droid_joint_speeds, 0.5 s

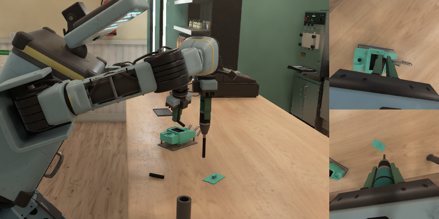R joints 139 9 -96 75 -74 91 -115, 550 -10 250, 3 0 -100, 1 -100 0, 36. L joints 106 59 -75 102 70 -109 -14, 503 404 116, -4 33 -94, 81 56 16, 12. Torso joints 364. Base. Camera 303 -1183 578, 9 96 -26, 100 -9 2

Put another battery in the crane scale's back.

[0.00, 0.00, 0.00, 0.00, 0.00, 0.00, 0.00, 1.00, 0.03, 0.00, -0.06, -0.01, 0.01, 0.04, 0.01, 0.94, -0.001, 0.000, 0.000, 0.000]
